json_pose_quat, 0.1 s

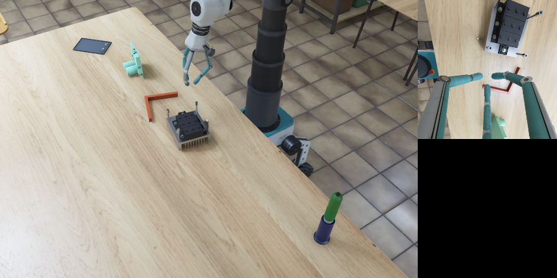R 457 92 135, 19 -4 -98, 86 -48 18, 23, tips 0 -19 199, 15 9 199, -15 9 200. Base. Camera 1095 1188 1141, -38 -58 -72, -84 54 1
{"arm": {"position": [0.457, 0.092, 0.135], "rotation": [0.065, 0.857, 0.505, 0.071], "gripper": 0.023, "thumb": [0.000, -0.019, 0.199], "index": [0.015, 0.009, 0.199], "middle": [-0.015, 0.009, 0.200]}, "base": [0.000, 0.000, 0.000]}

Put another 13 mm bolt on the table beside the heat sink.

{"arm": {"position": [0.470, 0.027, 0.141], "rotation": [0.051, 0.908, 0.410, 0.066], "gripper": 0.022, "thumb": [0.000, -0.018, 0.199], "index": [0.014, 0.009, 0.199], "middle": [-0.015, 0.008, 0.200]}}
